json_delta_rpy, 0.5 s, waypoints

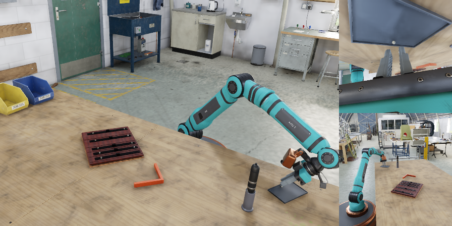R 469 688 36, 12 -65 -75, 98 17 0, 16. Base. Camera 1671 808 858, -77 -47 -43, -54 84 5

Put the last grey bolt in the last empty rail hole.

{"arm": {"position": {"x": 0.5, "y": 0.2, "z": -4.0}, "rotation": {"roll": -1.8, "pitch": -0.4, "yaw": 4.1}, "grip": 0.15}}
